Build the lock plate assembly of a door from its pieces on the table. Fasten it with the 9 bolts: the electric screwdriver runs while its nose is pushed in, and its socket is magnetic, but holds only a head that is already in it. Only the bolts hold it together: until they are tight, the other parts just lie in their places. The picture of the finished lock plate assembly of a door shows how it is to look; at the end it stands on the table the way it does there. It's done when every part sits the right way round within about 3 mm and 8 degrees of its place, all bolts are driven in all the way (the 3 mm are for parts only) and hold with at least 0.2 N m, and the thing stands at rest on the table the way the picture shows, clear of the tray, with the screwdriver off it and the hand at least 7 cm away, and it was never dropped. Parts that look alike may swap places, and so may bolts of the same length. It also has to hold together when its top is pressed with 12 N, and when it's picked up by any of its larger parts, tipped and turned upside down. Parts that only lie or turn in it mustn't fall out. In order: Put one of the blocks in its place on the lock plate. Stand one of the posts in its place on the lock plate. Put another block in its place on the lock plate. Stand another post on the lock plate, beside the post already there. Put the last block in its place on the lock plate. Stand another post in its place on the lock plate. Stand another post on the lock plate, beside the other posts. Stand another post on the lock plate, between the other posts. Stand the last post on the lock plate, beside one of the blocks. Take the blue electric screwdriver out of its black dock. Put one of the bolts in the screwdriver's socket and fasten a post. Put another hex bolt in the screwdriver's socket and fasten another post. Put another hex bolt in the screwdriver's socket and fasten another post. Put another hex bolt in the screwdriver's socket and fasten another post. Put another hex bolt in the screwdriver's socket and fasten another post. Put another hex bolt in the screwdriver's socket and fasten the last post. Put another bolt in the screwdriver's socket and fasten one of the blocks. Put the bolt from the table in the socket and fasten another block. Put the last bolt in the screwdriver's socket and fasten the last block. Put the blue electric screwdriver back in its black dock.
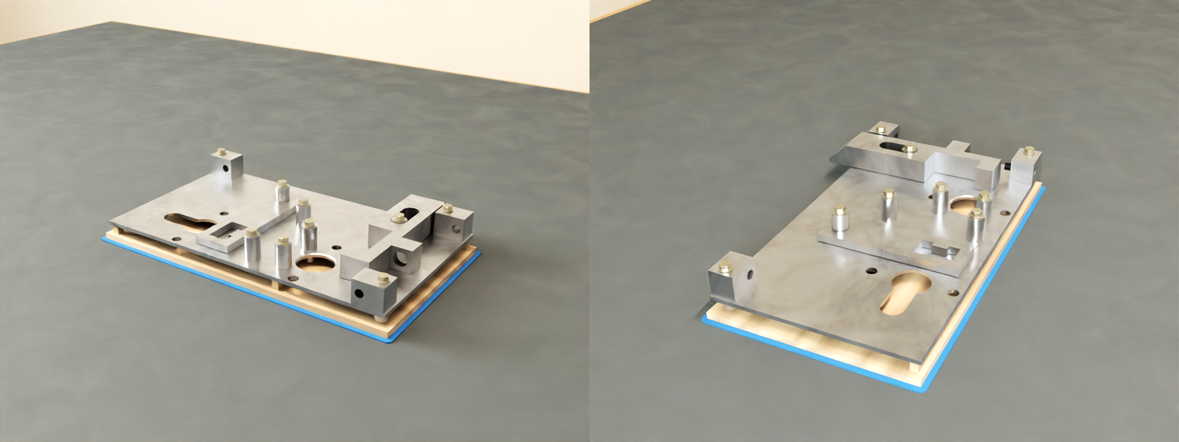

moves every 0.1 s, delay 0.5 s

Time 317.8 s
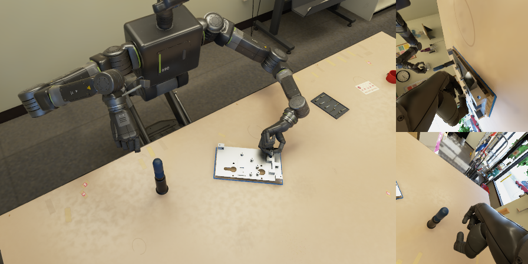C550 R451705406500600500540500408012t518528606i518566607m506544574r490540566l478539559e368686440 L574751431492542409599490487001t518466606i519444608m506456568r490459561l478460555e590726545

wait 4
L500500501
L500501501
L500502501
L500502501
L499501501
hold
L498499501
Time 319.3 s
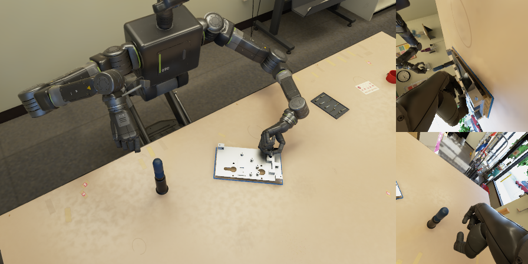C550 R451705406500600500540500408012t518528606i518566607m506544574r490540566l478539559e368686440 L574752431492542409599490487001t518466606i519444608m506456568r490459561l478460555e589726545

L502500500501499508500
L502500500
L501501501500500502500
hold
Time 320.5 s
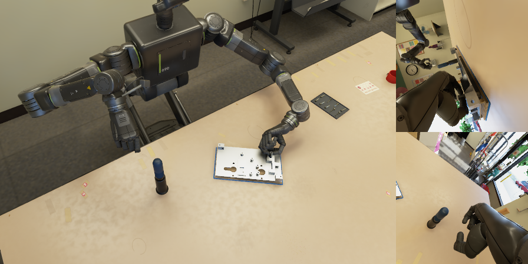C550 R451705406500600500540500408012t518528606i518566607m506544574r490540566l478539559e368686440 L575754431488541410599502488001t518466606i518444608m506456568r490459561l478460555e588729544

hold
hold
Li500503499
Lt500499500i500501500
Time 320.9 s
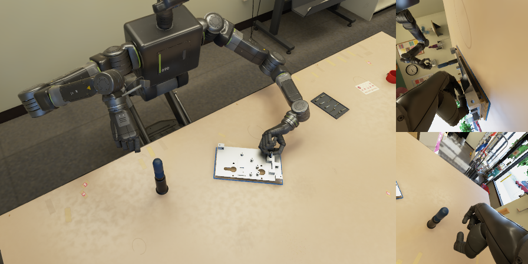C550 R451705406500600500540500408012t518528606i518566607m506544574r490540566l478539559e368686440 L575753431488542410599502488001t519466606i519444608m506456568r490459561l478460555e588729544

Lt500501500i500499500
hold
Lt500502500i500498500
Lt500503500i499497500
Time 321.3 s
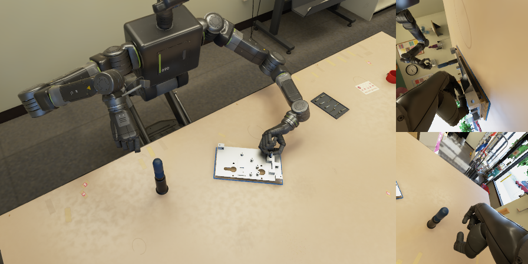C550 R451705406500600500540500408012t518528606i518566607m506544574r490540566l478539559e368686440 L575753431488542410599502488001t518466606i519444608m506456568r490459561l478460555e588729544

Lt500504500i499495500m500500501r500500501
Lt499504500i499493500m500500502r500500502l500500502
Lt499502500m500501503l501501503
Lm500500504r500500502
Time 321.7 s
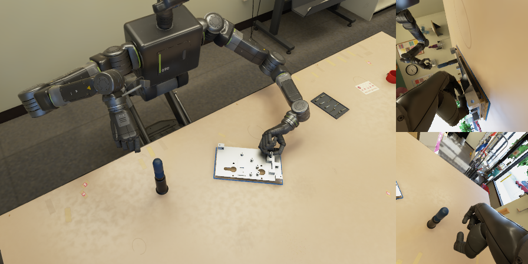C550 R451705406500600500540500408012t518528606i518566607m506544574r490540566l478539559e368686440 L575754431488542410599502488003t518467606i519443608m506456568r490459561l478460555e588729544

Lm500500504r500500502l500501502
Lr500500502
Lr500500502
hold
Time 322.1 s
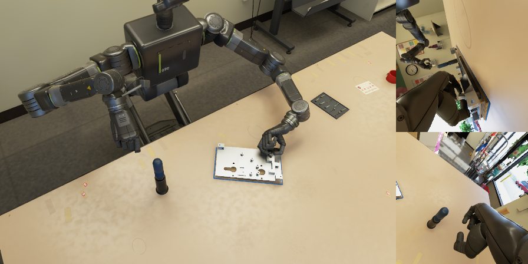C550 R451705406500600500540500408012t518528606i518566607m506544574r490540566l478539559e368686440 L575754431488542410599502488010t518472606i518436608m506457570r490459563l478460557e588729544

Ll501500501
hold
hold
hold
hold
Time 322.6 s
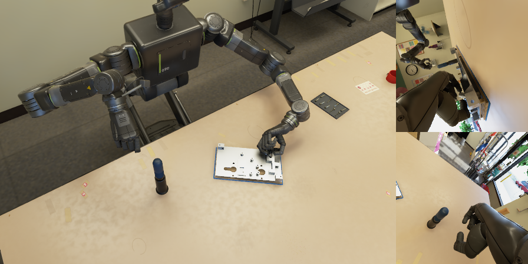C550 R451705406500600500540500408012t518528606i518566607m506544574r490540566l478539559e368686440 L575754431488542410599502488011t517472606i517435608m506457574r490459566l478461559e588729544

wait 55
Lt500496500i501504500
Lt500495500i501505500
Li501505500
Li500505500
Lt500499500i500505500
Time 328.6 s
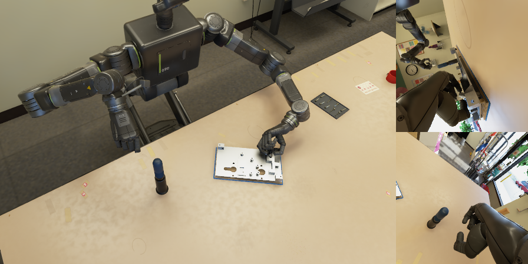C550 R451705406500600500540500408012t518528606i518566607m506544574r490540566l478539559e368686440 L575754431488542410599502488011t517472606i517435608m507457574r490459566l479461560e588729544

Lt500498500i500505500
Lt500497500i501506500
Lt500499500i500501500
Lt501499498i501503497m500500499r500500499l500500499
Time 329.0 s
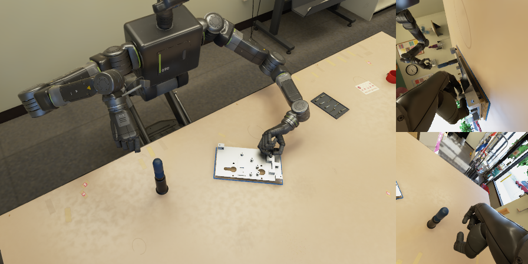C550 R451705406500600500540500408012t518528606i518566607m506544574r490540566l478539559e368686440 L575754431488542410599502488004t517467606i518439608m506457574r490459566l479461560e588729544

Lm500500497r500500497l500500497
Lt500497498i500504498
Lt500497499m500500497r500500497l500500497
Li501504499m500500497r500500497l500499498
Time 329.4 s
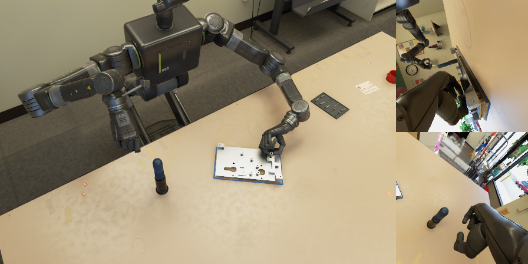C550 R451705406500600500540500408012t518528606i518566607m506544574r490540566l478539559e368686440 L575753431488541410599502488001t517466607i518444609m507457574r490459566l479461560e588729544

Lr500499498
hold
hold
hold
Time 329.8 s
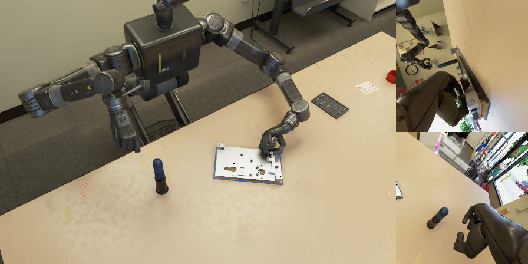C550 R451705406500600500540500408012t518528606i518566607m506544574r490540566l478539559e368686440 L575753431488542410599502488001t518466606i518444608m507457571r490459563l479461557e588729544

hold
hold
hold
hold
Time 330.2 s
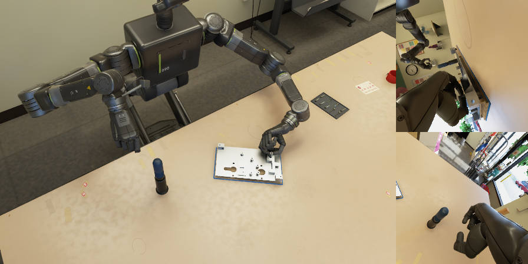C550 R451705406500600500540500408012t518528606i518566607m506544574r490540566l478539559e368686440 L575753431488541410599502488001t518466607i519444609m507457569r490459561l479460555e588729544

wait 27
R505499501
R513499500501500499500
R523499500502500498500
R531499499503501498500 Lt501497499
R539500499504501497500
R545501499505501496500
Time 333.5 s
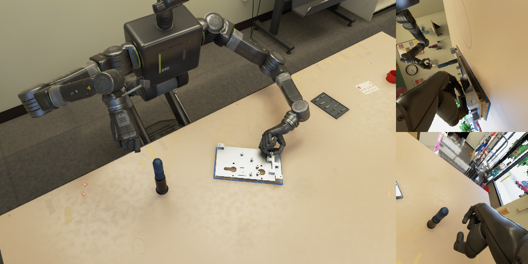C550 R451705406500600500540500408012t518528606i518566607m506544574r490540566l478539559e369686440 L575753431488542410599502488001t518466607i519444609m507457569r490459561l479460555e588729544

R548504500506501496500
R550507499506502495500e540496481
R551511498507502494500
R551513498508503493500
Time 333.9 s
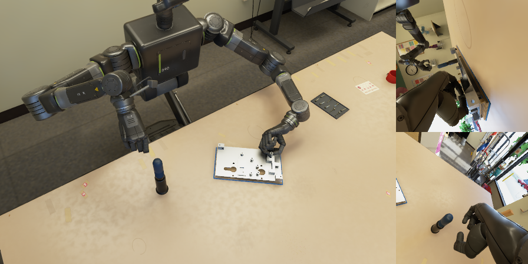C550 R462705405503600503539502408012t518528606i518566607m506544574r490540566l478539559e379684433 L575753431488542410599502488001t518466607i519444609m507457569r490459561l479460555e588729544

R550517498508503493500
R548521499507503493500 L499499501
R545523499507503494500
R545524499507503494500
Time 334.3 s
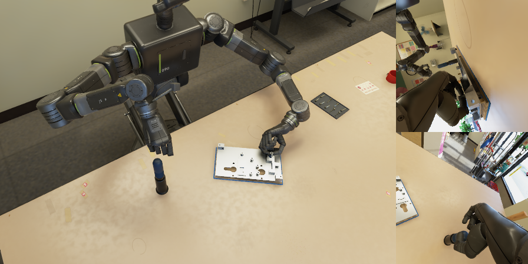C550 R483707405509599512538508408012t518528606i518566607m506544574r490540566l478539559e395683424 L575754431488542410599502488001t518466607i519444609m507457569r490459561l479460555e588729544

R545525499507503493500e533513497
R543527499506503494500
R542529499505503495500
R543532499505503495500
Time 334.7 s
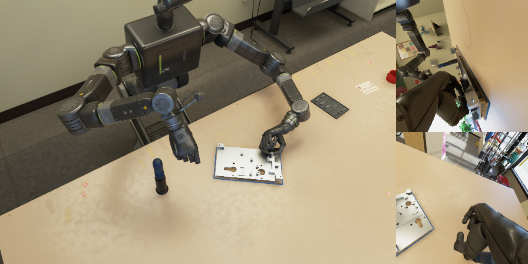C550 R504715404519595524535516408012t518528606i518566607m506544574r490540566l478539559e411687420 L575754431488542410599502488001t518466607i519444609m507457569r490459561l479460555e588729544

R543530498504502495500
R542530499503502496500
R539529500
R536527499501501498500e536511509
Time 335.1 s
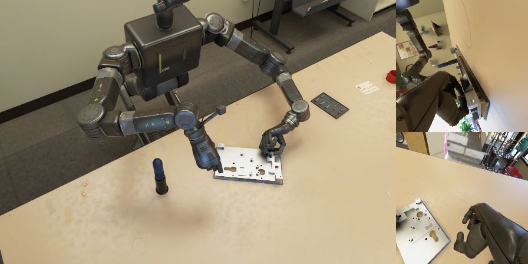C550 R524726404527591532533523408012t518528606i518566607m506544574r490540566l478539559e426693419 L575754432488541410599502488001t518466607i519444609m507457569r490459561l479460555e588729544

R532522497
R527520497500501499500
R522516499
R517513500
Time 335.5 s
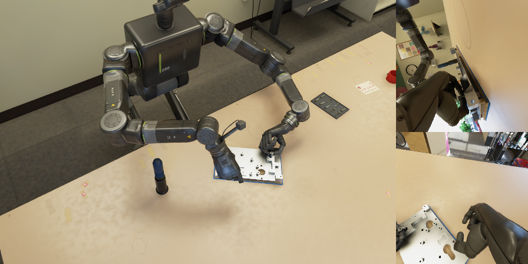C550 R542740403533587537532527409012t518528606i518566607m506544574r490540566l478539559e442701422 L575754431488542410599502488001t518466607i519444609m507457569r490459561l479460555e588729544

R511508500
R504503500
R500500500
hold
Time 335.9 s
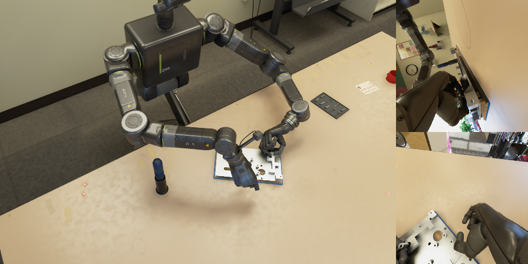C550 R556750403534586539532528409012t518528606i518566607m506544574r490540566l478539559e454704426 L575754431488541410599502488001t518466607i519444609m507457569r490459561l479460555e588729544

hold
hold
hold
hold
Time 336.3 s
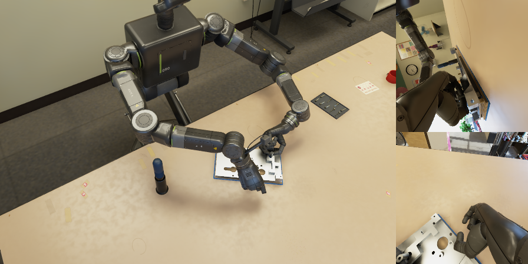C550 R560753402534586538531528409012t518528606i518566607m506544574r490540566l478539559e458705428 L575754432488541410599502488001t518466607i519444609m507457569r490459561l479460555e588729544

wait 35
L498499501
L497499501
hold
L497498500
hold
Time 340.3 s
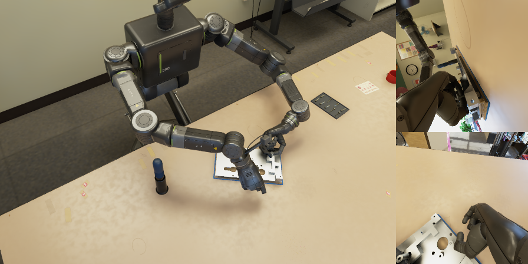C550 R560753402534586538531527409012t518528606i518566607m506544574r490540566l478539559e458705428 L575754432488541410599502488001t518466607i519444609m507457569r490459561l479460555e588729544

hold
hold
hold
L498499501
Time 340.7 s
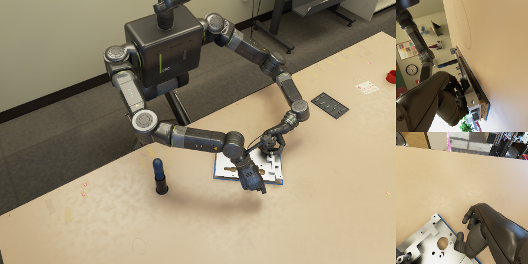C550 R560753403534586538531527409012t518528606i518566607m506544574r490540566l478539559e458705428 L574754432488541410599502488001t518466607i519444609m507457569r490459561l479460555e588729544

hold
hold
Li500503498
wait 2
L499498500
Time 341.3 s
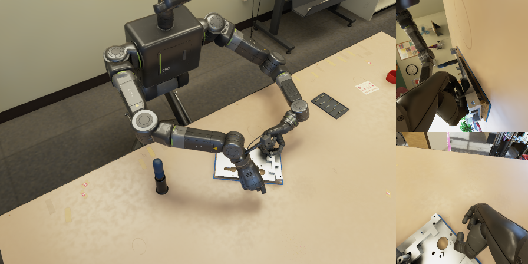C550 R560753402534586538531527409012t518528606i518566607m506544574r490540566l478539559e458705428 L574754432488541410599502488001t518466607i519444609m507457569r490459561l479460555e588729544

hold
hold
hold
hold
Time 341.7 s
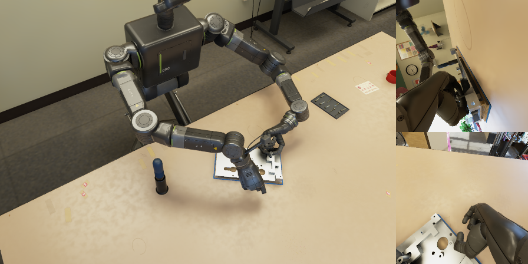C550 R560753402534586538531527409012t518528606i518566607m506544574r490540566l478539559e458705428 L574754432488541410599502488001t518466607i519444609m507457569r490459561l479460555e588729545

hold
hold
Lt500497498
hold
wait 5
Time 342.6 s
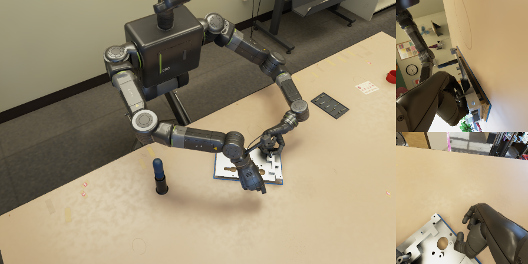C550 R560753402534586538531527409012t518528606i518566607m506544574r490540566l478539559e458705428 L574754432488541410599502488001t518466607i519444609m507457569r490459561l479460555e588729545

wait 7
Lt499497498
hold
hold
hold
hold
hold
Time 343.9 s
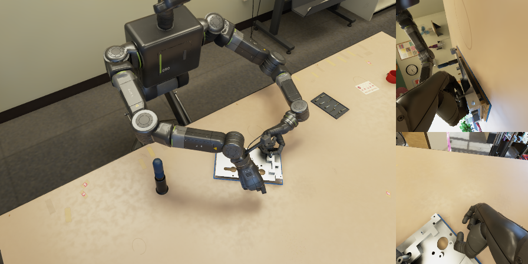C550 R560753402534586538531527409012t518528606i518566607m506544574r490540566l478539559e458705428 L574754432488541410599502488001t518466607i519444609m507457569r490459561l479460555e588729545

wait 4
L499500500
hold
L499500501
L499500501
hold
hold
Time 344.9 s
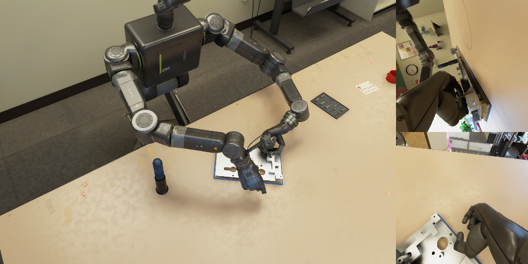C550 R560753402534586538531527409012t518528606i518566607m506544574r490540566l478539559e458705428 L574754432488541410599502488001t518466607i519444609m507457569r490459561l479460555e588729544

hold
hold
hold
hold
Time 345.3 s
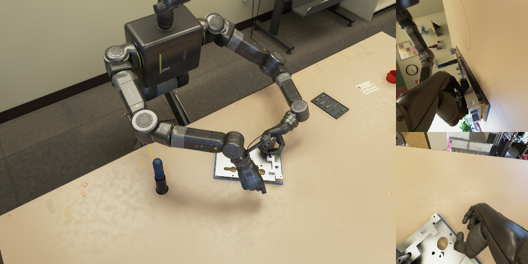C550 R560753402534586538531527409012t518528606i518566607m506544574r490540566l478539559e458705428 L574754432488541410599502488001t517466607i519444609m507457569r490459561l479460555e588729544

Lt501497499
hold
hold
hold
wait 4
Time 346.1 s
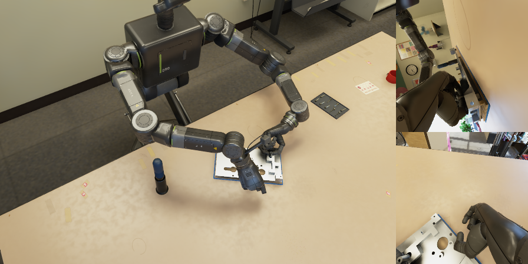C550 R560753402534586538531527409012t518528606i518566607m506544574r490540566l478539559e458705428 L574754432488541410599502488001t517466607i519444609m507457569r490459561l479460555e588729544

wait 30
L499498500
L499497500
L499496499
L500496497
L500497494
L500498492
L501499492
L501499494
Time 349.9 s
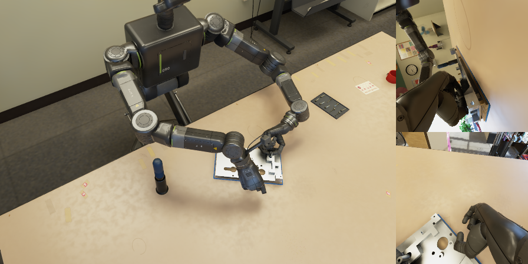C550 R560753402534586538531527409012t518528606i518566607m506544574r490540566l478539559e458705428 L574754432488542410599502488001t518466607i519444608m507457569r490459561l479460555e588729544

L501500496
L499500498
L499500499
L499500500
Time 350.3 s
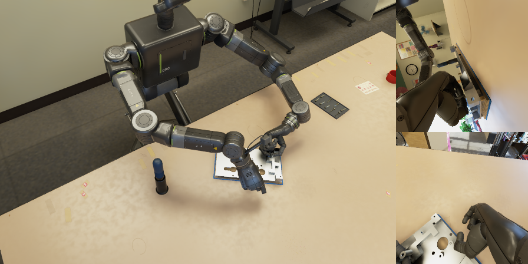C550 R560753402534586538531527409012t518528606i518566607m506544574r490540566l478539559e458705428 L575753429488541410599502488001t518466607i519444608m507457569r490459561l479460555e587729541

hold
hold
hold
hold
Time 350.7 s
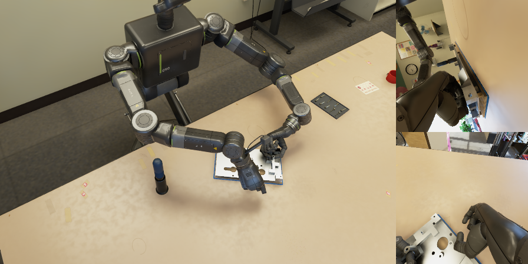C550 R560753402534586538531527409012t518528606i518566607m506544574r490540566l478539559e458705428 L575754427488541410599502488001t518466607i519444608m507457569r490459561l479460555e587729539

hold
hold
hold
hold
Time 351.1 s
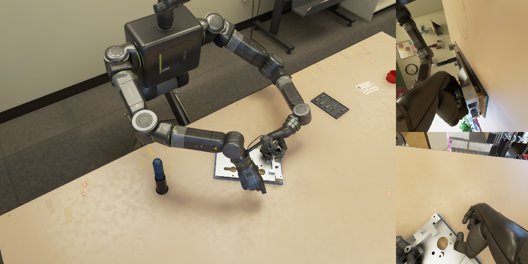C550 R560753402534586538531527409012t518528606i518566607m506544574r490540566l478539559e458705428 L575754427488541410599502488001t517466607i519444608m507457569r490459561l479460555e587729539

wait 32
L499498500
Lt501498499i500502499
Lt499500500i500501500
Lt500501500i500499500
Lt500502500i500498500
